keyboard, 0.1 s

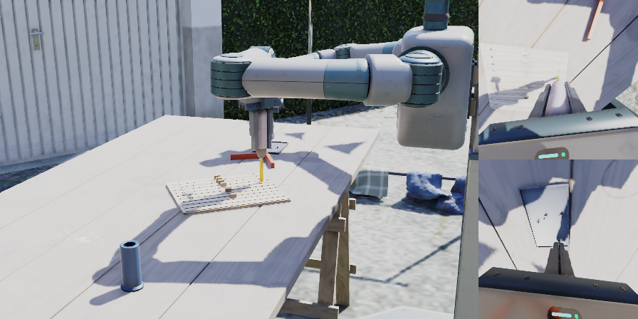R 107 585 2222, 16 95 26, -86 0 51, 2. L 58 492 1758, 0 100 0, 86 0 51, 35. Base. Camera 618, 0 29 96, 100 2 0

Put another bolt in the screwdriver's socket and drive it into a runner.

R> x2 L> x35
